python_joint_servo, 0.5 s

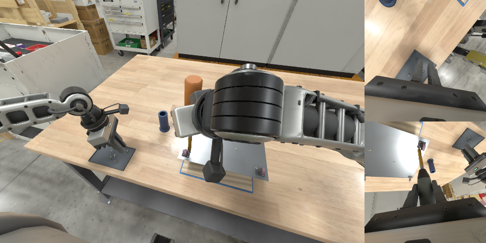R joints 74 11 -73 129 43 -100 71, 361 67 257, 57 36 -74, -53 85 0, 34. L joints 28 79 -46 119 -96 68 -32, 345 305 74, 6 -25 -97, -92 -40 5, 13. Torso joints 393. Base. Head 16 46. Camera 118 22 507, 67 19 -72, 27 -96 0
right.servo_j([1.295, 0.195, -1.273, 2.247, 0.758, -1.747, 1.234])
right.gripper.move(0.034)
left.servo_j([0.495, 1.385, -0.803, 2.074, -1.680, 1.194, -0.559])
left.gripper.move(0.013)
torso.move(0.393)
base.move(0.000, 0.000, 0.000)
head.move(0.273, 0.801)

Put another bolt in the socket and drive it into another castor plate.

right.servo_j([1.296, 0.195, -1.271, 2.250, 0.758, -1.748, 1.235])
right.gripper.move(0.000)
left.servo_j([0.497, 1.330, -0.866, 2.121, -1.930, 1.370, -0.344])
head.move(0.275, 0.801)
